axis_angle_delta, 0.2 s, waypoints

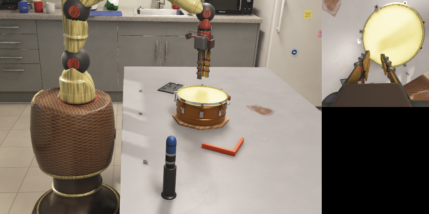R 606 -31 190, 2 0 -100, -62 -78 -1, 32. Base. Camera 264 -1623 694, 9 92 -39, 100 -8 3

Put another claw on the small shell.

position: -5.6 5.5 -1.0; rotation: 0.01 0.02 1.00 26.7; gripper: 3.1
base: 0.0 -0.1 0.0
